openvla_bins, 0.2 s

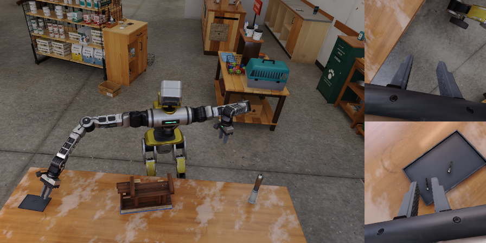R -794 428 1524, -38 92 2, -85 -36 39, 22. L 256 111 1663, -7 81 59, -39 -56 73, 41. Base. Camera 1346, 8 -81 -58

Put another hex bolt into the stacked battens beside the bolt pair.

125 136 130 128 128 128 51 128 128 128 128 128 128 95 128 128 128
